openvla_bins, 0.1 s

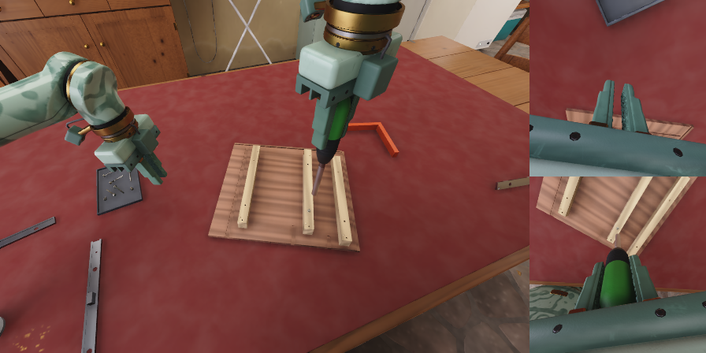R 93 -61 324, 1 65 76, 79 -47 39, 30. L -233 -1 498, 20 66 73, 18 -75 63, 11. Base. Head -8 50. Camera 1210, 0 -64 -77

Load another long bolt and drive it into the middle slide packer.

128 128 128 128 128 128 47 113 124 132 125 108 114 25 128 128 128 128 128
